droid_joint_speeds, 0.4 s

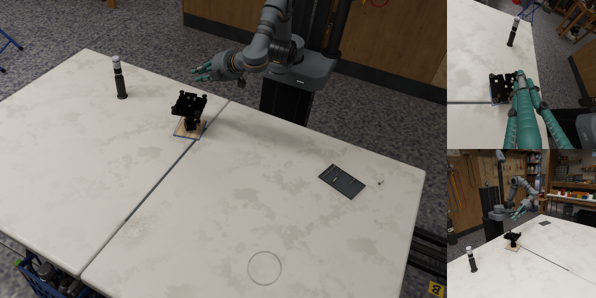R joints -6 4 17 111 -82 96 35, 484 -205 276, -18 -80 -58, -53 -41 74, 21. Torso joints 678. Base. Camera 1534 391 1098, -64 -29 -71, -45 89 4

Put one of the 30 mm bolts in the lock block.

[-0.22, -0.13, -0.02, -0.09, 0.42, 0.06, -0.31, 0.84, 0.000, 0.000, 0.000, 0.000]
